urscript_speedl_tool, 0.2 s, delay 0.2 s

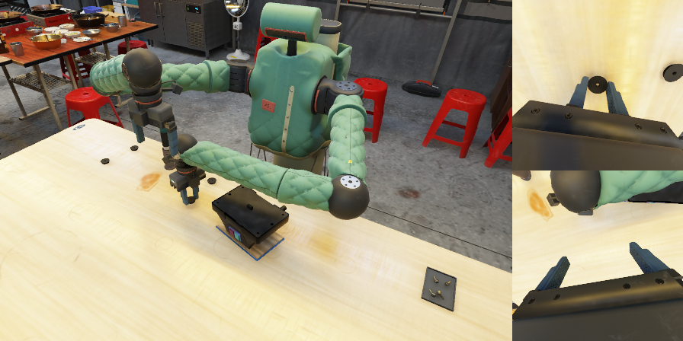R -258 484 759, 0 100 0, 86 0 -50, 110. L -213 768 862, -1 100 1, 71 0 71, 33. Camera 797, 1 60 80, 100 -2 0

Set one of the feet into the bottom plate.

speedl(in_tool([0.000, 0.000, 0.000, 0.00, 0.00, 0.00]), a=5) # right
rq_move(0) # right
speedl(in_tool([-0.003, -0.002, -0.045, 0.00, 0.00, 0.00]), a=5) # left
rq_move(193) # left
